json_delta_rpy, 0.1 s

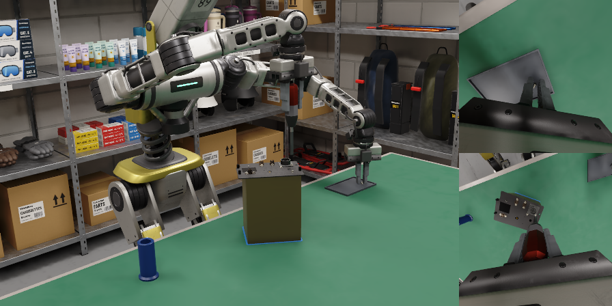R 456 75 1112, 0 0 -100, 9 100 0, 33. L 384 497 776, 0 1 -100, 61 79 0, 11. Base. Camera 1395 -954 1420, -72 62 -30, 66 75 -4

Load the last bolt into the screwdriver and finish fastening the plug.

{"right": {"grip": 0.21}, "left": {"grip": 0.20}}
